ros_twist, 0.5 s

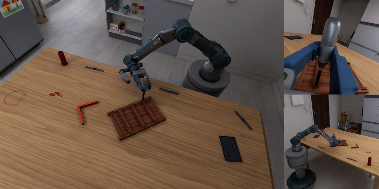R 519 -427 169, 78 62 0, 62 -78 0, 29. Base. Camera 1111 -303 887, -60 -13 -79, -32 94 9

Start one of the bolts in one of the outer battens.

twist: {linear: {x: -0.001, y: 0.002, z: -0.007}, angular: {x: 0.00, y: 0.00, z: 0.00}}
gripper: {position: 0.000}
cmd_vel: {linear: {x: 0.000, y: 0.000}, angular: {z: 0.000}}
